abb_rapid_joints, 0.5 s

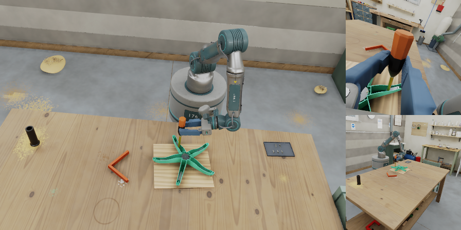R joints -20 37 124 -67 83 -17, 440 -94 172, 0 -97 -23, -100 0 -1, 31. Torso joints 110. Base. Camera 1503 -129 1283, -71 -1 -70, -6 100 6
MoveAbsJ [-19.7,37.4,124.2,-66.9,83.1,-16.8], vmax, fine, tool0;
g_MoveTo 31.0;
Set_torso [110.0];
Set_base [0.0,0.0,0.0];

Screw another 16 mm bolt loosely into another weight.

MoveAbsJ [-19.6,37.6,124.2,-66.9,82.7,-16.6], vmax, fine, tool0;
g_MoveTo 21.8;
Set_base [0.0,0.2,0.0];
